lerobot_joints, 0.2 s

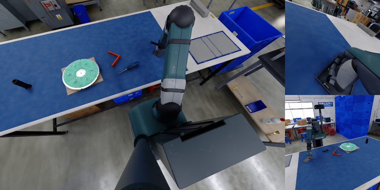R joints 23 47 100 -4 27, 647 -212 9, 16 23 -96, 72 -69 -5, 0, tips 18 41 106, 20 53 107, 6 45 63. Torso joints 555. Base. Camera -7 155 721, 34 -12 -93, -33 -95 0
{"j1.pos": 22.6, "j2.pos": 46.5, "j3.pos": 99.8, "j4.pos": -3.8, "j5.pos": 27.2, "grip.pos": 0, "thumb_x.pos": 18.2, "thumb_y.pos": 40.7, "thumb_z.pos": 105.9, "index_x.pos": 19.8, "index_y.pos": 53.3, "index_z.pos": 107.1, "middle_x.pos": 6.2, "middle_y.pos": 44.7, "middle_z.pos": 62.5, "t1.pos": 555.4, "forward.pos": 0.0, "left.pos": 0.0, "turn_left.pos": 0.0}

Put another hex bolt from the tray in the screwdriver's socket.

{"j1.pos": 22.6, "j2.pos": 46.2, "j3.pos": 99.9, "j4.pos": -3.5, "j5.pos": 27.2, "grip.pos": 0, "thumb_x.pos": 18.3, "thumb_y.pos": 43.0, "thumb_z.pos": 104.3, "index_x.pos": 20.1, "index_y.pos": 51.5, "index_z.pos": 105.4, "middle_x.pos": 6.2, "middle_y.pos": 44.8, "middle_z.pos": 62.9, "t1.pos": 555.5, "forward.pos": 0.0, "left.pos": 0.0, "turn_left.pos": 0.0}
